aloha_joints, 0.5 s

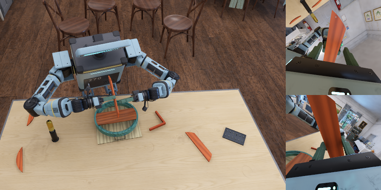R joints 105 45 -65 113 -36 30 80, 471 -7 369, 0 100 0, 71 0 70, 52. L joints 93 44 -53 108 138 -41 -100, 497 42 343, 0 -100 0, 71 0 71, 68. Torso joints 366. Base. Camera 1538 -233 1495, -65 26 -71, 34 94 3
[1.617, 0.775, -0.920, 1.885, 2.409, -0.710, -1.747, 0.62, 1.832, 0.792, -1.140, 1.975, -0.629, 0.530, 1.404, 0.47, 0.366, 0.000, 0.000, 0.000]

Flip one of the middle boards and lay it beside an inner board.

[1.635, 0.725, -0.946, 1.880, 2.367, -0.669, -1.712, 0.62, 1.832, 0.792, -1.141, 1.975, -0.629, 0.529, 1.404, 0.37, 0.366, 0.000, 0.000, 0.000]
